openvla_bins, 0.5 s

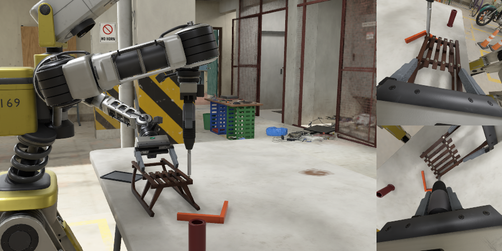R 2 -8 1188, 1 99 17, 2 -17 99, 37. L -94 130 1315, 31 64 -70, -93 6 -35, 103. Base. Camera 447, 0 -99 -16

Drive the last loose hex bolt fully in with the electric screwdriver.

128 131 129 128 128 130 63 128 128 128 128 128 128 239 128 128 128
